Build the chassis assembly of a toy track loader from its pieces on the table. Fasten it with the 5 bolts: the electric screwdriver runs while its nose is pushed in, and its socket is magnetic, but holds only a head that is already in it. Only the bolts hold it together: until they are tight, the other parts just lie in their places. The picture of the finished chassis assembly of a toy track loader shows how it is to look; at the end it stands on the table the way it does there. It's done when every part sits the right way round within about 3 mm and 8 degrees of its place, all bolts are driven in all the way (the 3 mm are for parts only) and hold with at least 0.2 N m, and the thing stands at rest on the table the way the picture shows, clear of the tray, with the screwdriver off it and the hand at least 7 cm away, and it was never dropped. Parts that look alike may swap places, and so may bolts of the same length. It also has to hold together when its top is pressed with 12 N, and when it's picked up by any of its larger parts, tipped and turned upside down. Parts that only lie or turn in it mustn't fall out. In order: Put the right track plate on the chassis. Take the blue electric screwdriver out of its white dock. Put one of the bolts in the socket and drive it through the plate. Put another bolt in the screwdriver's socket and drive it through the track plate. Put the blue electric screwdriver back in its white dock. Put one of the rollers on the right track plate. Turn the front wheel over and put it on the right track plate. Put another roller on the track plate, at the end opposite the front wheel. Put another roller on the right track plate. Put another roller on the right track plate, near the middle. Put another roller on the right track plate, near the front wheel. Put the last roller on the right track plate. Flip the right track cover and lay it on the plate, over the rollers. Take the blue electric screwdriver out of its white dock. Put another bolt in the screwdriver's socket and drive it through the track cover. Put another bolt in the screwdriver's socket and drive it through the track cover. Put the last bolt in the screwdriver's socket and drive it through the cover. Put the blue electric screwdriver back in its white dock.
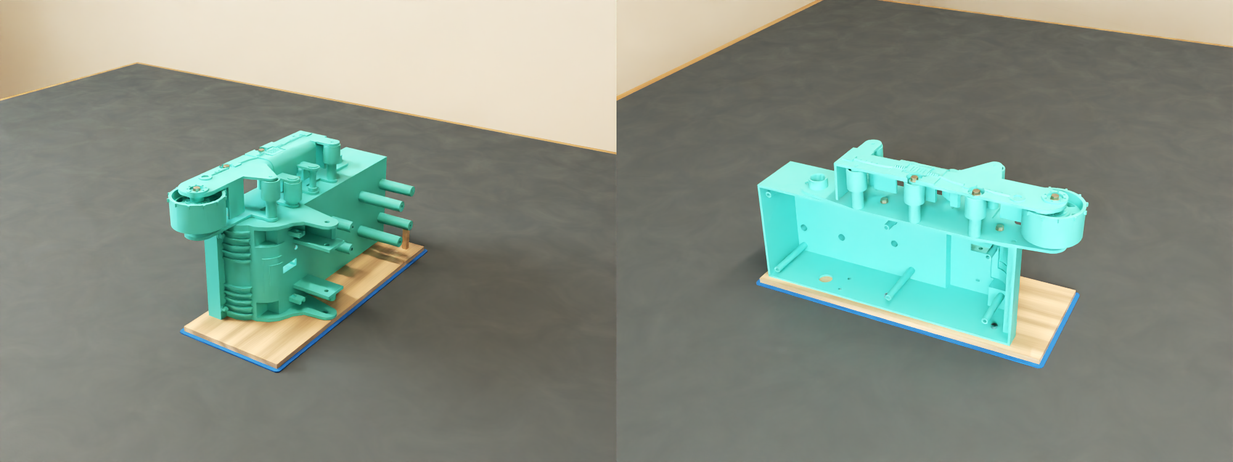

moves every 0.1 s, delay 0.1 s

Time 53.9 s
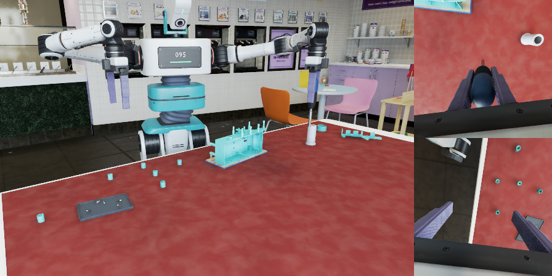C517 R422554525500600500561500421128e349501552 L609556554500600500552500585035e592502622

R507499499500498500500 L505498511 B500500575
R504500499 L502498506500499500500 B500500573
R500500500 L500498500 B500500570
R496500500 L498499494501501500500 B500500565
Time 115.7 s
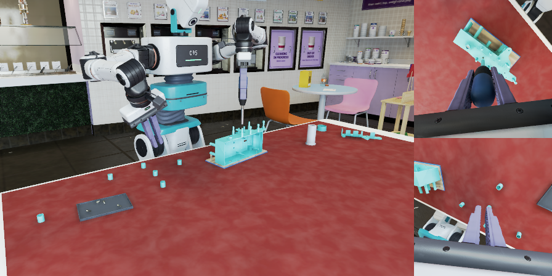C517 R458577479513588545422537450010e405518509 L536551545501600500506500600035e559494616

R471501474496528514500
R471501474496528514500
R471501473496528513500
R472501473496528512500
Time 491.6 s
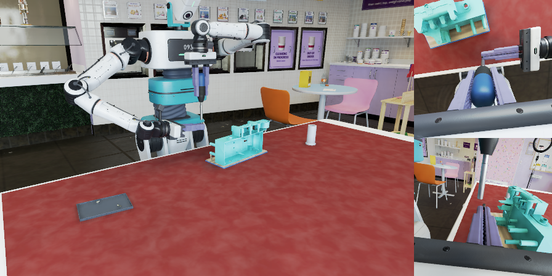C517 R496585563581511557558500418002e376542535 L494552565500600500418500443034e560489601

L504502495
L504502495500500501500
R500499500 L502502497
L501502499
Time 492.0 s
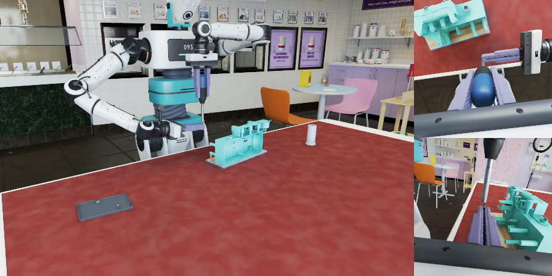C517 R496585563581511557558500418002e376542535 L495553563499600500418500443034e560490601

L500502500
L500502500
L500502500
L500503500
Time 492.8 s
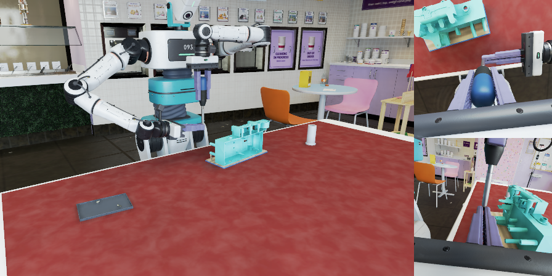C517 R496585563581512557558500418002e375542535 L495555563499600500418500443034e561491600

L501505501
L500505500
hold
L499503500500500500500
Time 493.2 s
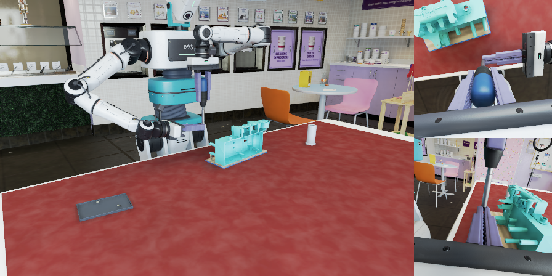C517 R496585563581512557558500418002e375542535 L496557563499600500418500443034e561492601

hold
L500501500
R500498501 L500500500
L501499500
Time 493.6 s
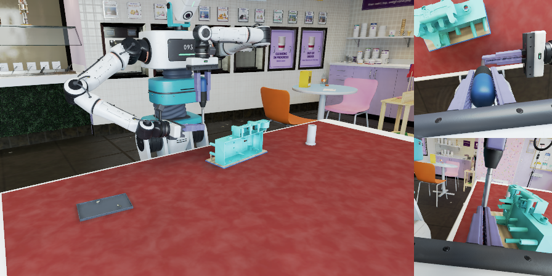C517 R496585563581512557558500418003e376542535 L495557563500600500418500442034e561492600

L500498500
R500498500 L500498500
L500499499
hold
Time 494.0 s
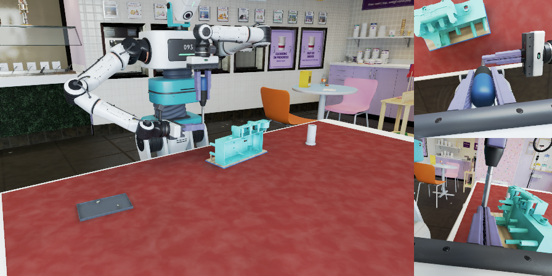C517 R496585563581511557558500418002e375542535 L495555563499600501418500443034e561491601

hold
hold
hold
hold
L500500500
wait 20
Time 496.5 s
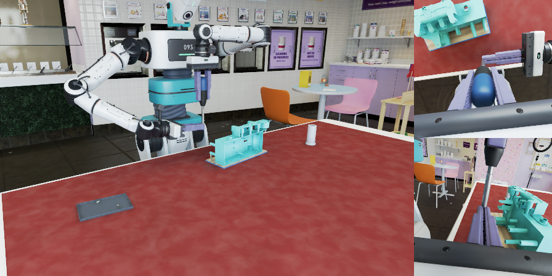C517 R496585563581511557558500418002e375542535 L495555563499600501418500443034e561492601

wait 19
R500499500500500500514
R500500500500500500510
hold
hold
hold
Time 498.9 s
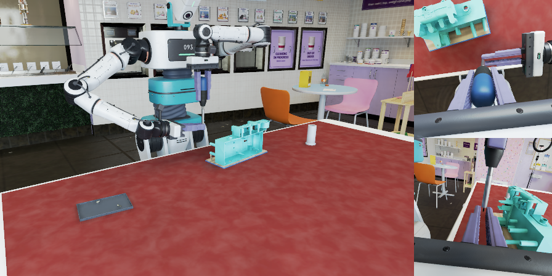C517 R496585563581511557558500418012e375542535 L495556563499600500418500443034e561492601

R499500499
R497500498 L500498500
R495500494 L500497501
R495499490499500501500 L500496501
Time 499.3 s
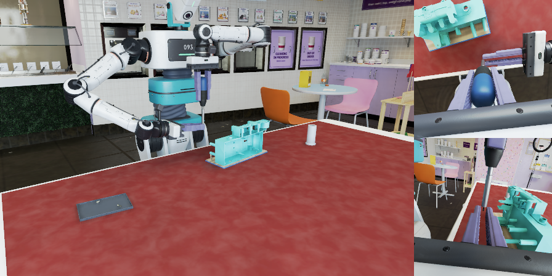C517 R495585562581511557558500418012e375542535 L495555563499600500418500443034e561492601

R499498484497500503500 L501496499
R504498477496500506500e505487488 L504494498
R512498471495500509500 L510492497
R521496467493500511500 L517492495
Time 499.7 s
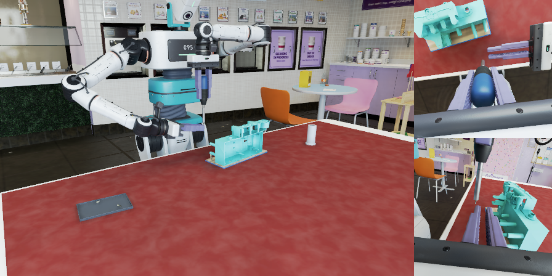C517 R496584554580519557558500418012e375538533 L497554562499600500418500443034e561491601

R528496465491500512500 L526492492
R531498463490500513497 L535492489
R530500466491501513500 L541492487
R527503471493501511500 L546493486
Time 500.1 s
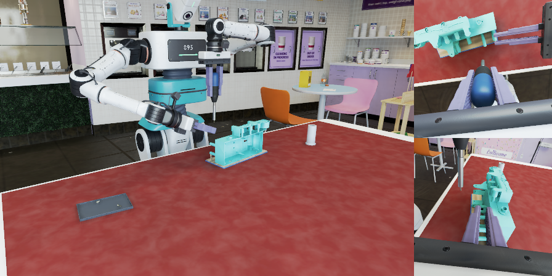C517 R508583538575540553558499419012e387533524 L510550558499600501418500443034e566491606

R521504478494501508500 L548494486
R515505485496501506497e521491492 L548495485
R510505492497500503500 L544496486
R506504497498500501500 L539498488
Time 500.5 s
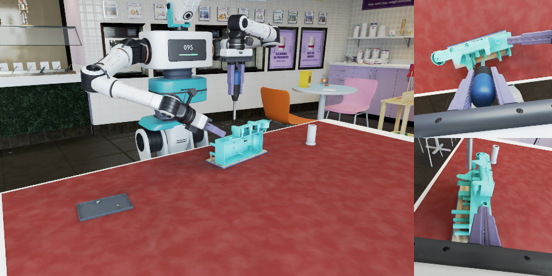C517 R517585530569553549558500418000e400529519 L531548552499600501418499443034e573492613

R502503500 L531500490
L522501493
L514501496
L507502498
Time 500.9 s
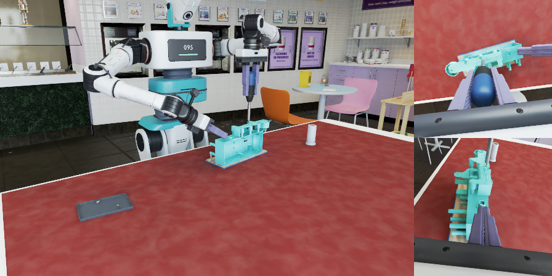C517 R518586529569554548558499418000e402528518 L543549549499600501418500443034e575493615

hold
L500500500
R500500500
hold
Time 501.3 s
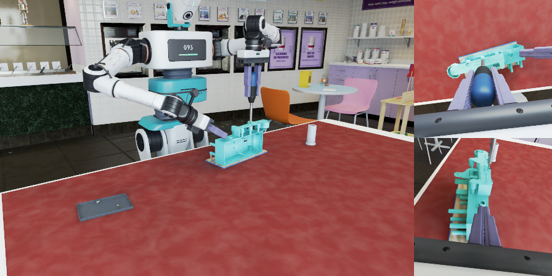C517 R518586529569553548558499418000e402528518 L545549548499600500418500443034e576493615

hold
hold
hold
hold
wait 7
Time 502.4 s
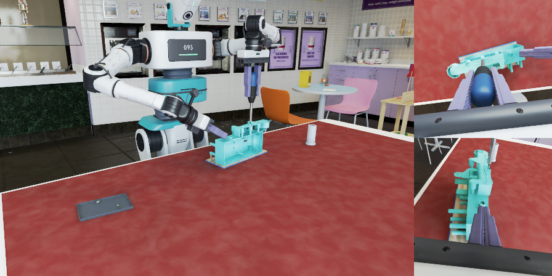C517 R518586529569553548558499418000e402528518 L545549548499600500418500443034e576493615

hold
hold
hold
hold
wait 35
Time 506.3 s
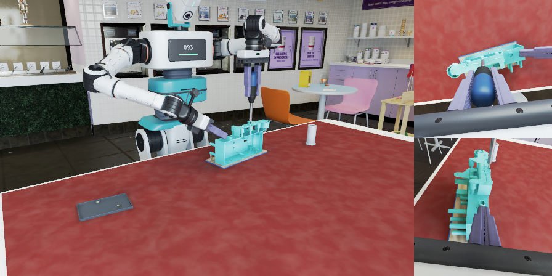C517 R518586529569553548558499418000e402528518 L545549548499600500418500443034e576493615

hold
hold
hold
hold
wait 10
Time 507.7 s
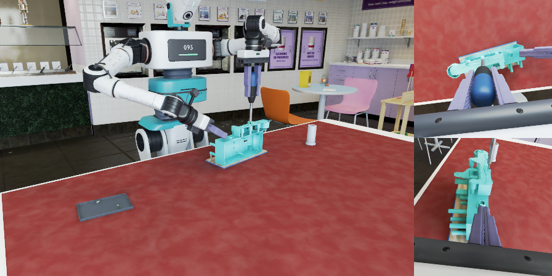C517 R518586529569553548558499418000e402528518 L545549548499600500418500443034e576493615

hold
hold
hold
hold
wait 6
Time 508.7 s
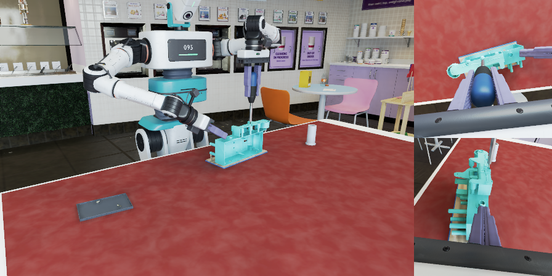C517 R518586529569553548558499418000e402528518 L545549548499600500418500443034e576493615

hold
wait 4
L500500500
L501501501
L501502501
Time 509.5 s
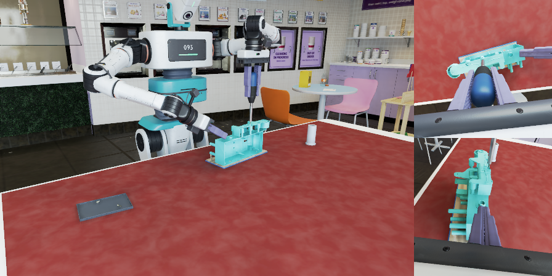C517 R518586529569553548558499418000e402528518 L545550548499600500418500443034e576493615

L500502500
L500502500
L500502500
L500502500
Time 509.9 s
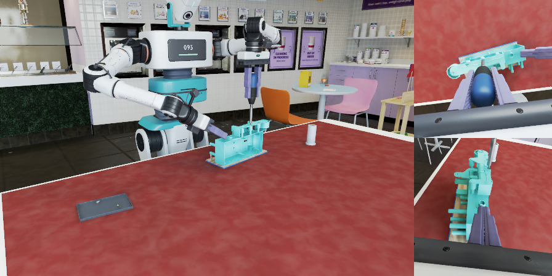C517 R518586529569553548558499418000e402528518 L545551548499600500418500443034e576494616

hold
L500500501
L500501501
L500501500
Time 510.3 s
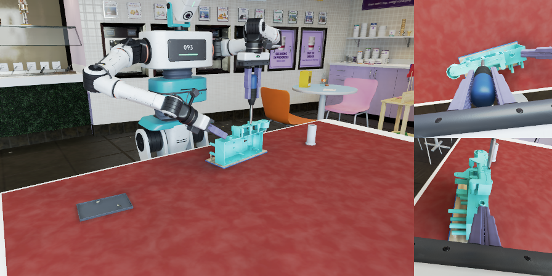C517 R518586529569553548558499418000e402528518 L545552548499600500418500443034e576494616

L500501499
hold
L500499500
hold
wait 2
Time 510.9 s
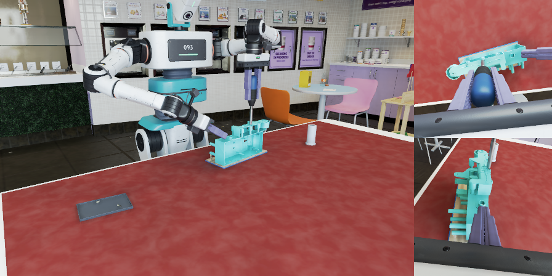C517 R518586529569553548558499418000e402528518 L545553548499600501418500443034e576495616

R500501500 L500500500
R500504500 L500503500
R500506500 L500505499
R500506500 L500506499
R500505500 L500507499
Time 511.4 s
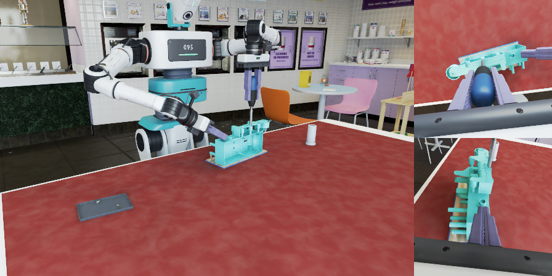C517 R518587530569553548558499418000e402529518 L545553548499600501418500443034e576495616

R500506500 L500507499
R500508500 L500507499
R499509499 L500507499
R498510499 L500508499
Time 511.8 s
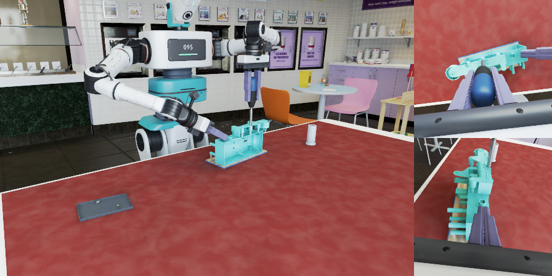C517 R518587530570552548558499418000e403530519 L545554548500600501418500443034e576496615

R498511500 L500509499
hold
R498512500
hold
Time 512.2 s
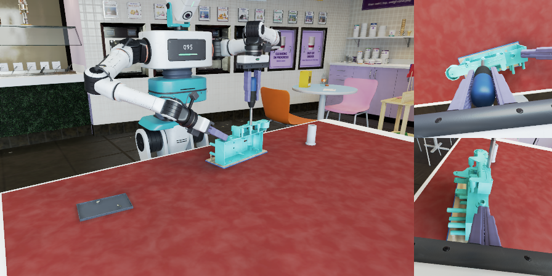C517 R518587530571552548557498418000e403531519 L545554548500600500418500443034e576496615

hold
hold
L501509499
hold
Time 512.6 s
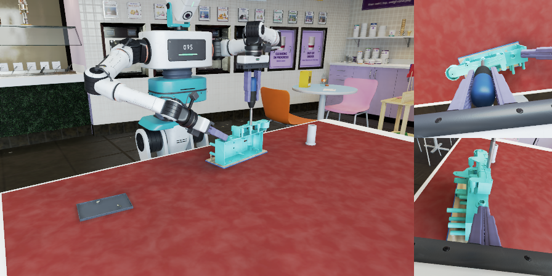C517 R518587530571551549557498418000e403531519 L545554548500600500418500443034e576496615

hold
L500508499
hold
L500508499
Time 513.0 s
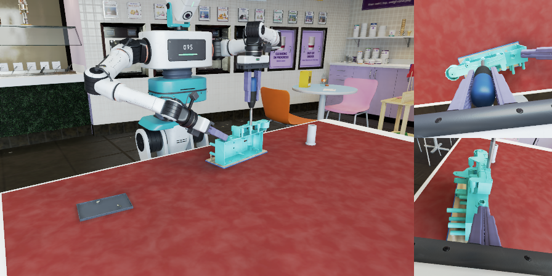C517 R518587530571551549557498418000e403531519 L545555548500600500418500443034e576496616

L500509499
hold
R498513500
hold
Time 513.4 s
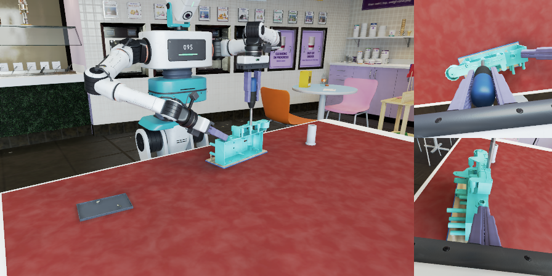C517 R518587530571551549557498418000e403531519 L545555548500600500418500442034e576496616

hold
R497512500 L501509499
hold
hold
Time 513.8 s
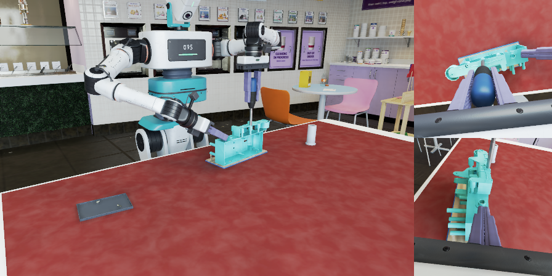C517 R518587530571551549557498418000e403531519 L545555548500600500418500443034e576496616

L500509499
hold
L500509499
hold
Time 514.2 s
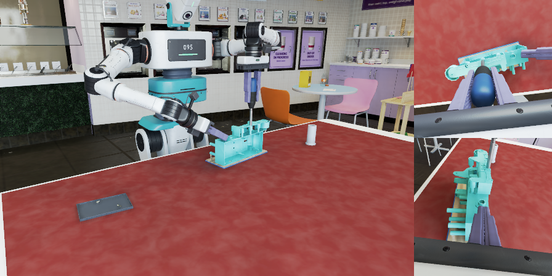C517 R518587530571551549557498418000e403531519 L545555548500600500418500443034e576496616

hold
hold
hold
hold
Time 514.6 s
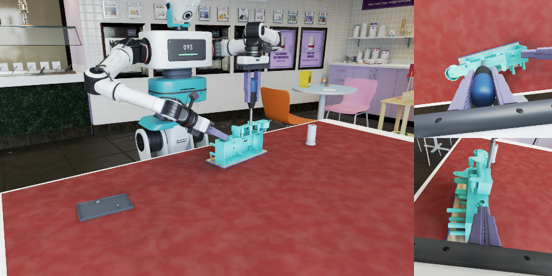C517 R518587530571551549557498418000e403531519 L545555548500600500418500442034e576496616

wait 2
L501508499
L501506499
L501504499
R497511500 L501501499
R497510500 L500499499
